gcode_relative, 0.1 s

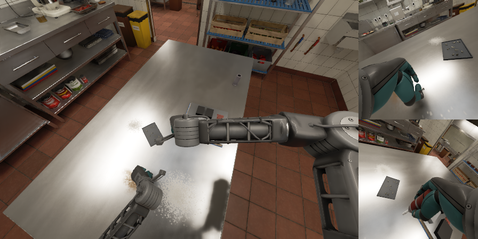R 464 19 976, -5 1 -100, 98 21 -5, 27, tips 14 26 124, 23 67 125, 5 68 126, -11 43 56. L 324 174 790, 21 -9 -97, -47 -88 -2, 0, tips 18 -36 105, 19 -58 106, 6 -44 73, -10 -41 64. Base. Head 1 58. Camera 228 1 1477, 52 1 -85, 1 -100 0

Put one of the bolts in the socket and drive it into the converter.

T1 G91 G1 X0.0 Y0.0 Z0.0 A0.0 B0.0 C0.0 S12.2
T2 G91 G1 X1.1 Y0.0 Z-0.1 A0.3 B0.3 C-4.0 S0.1
T2 M100 (thumb) 0.5 -1.1 0.2
T2 M100 (middle) 0.0 0.0 -1.3
T2 M100 (ring) 0.0 -0.1 -1.7
